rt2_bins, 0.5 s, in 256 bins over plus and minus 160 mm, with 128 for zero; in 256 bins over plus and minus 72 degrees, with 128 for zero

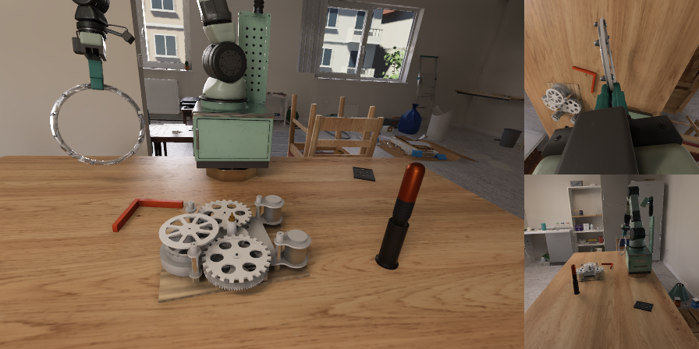R 96 -379 1064, 21 0 -98, -94 -28 -20, 9. Camera 930 -52 1158, -90 16 -40, 15 99 6

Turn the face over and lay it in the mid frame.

0 190 185 137 128 117 156 255
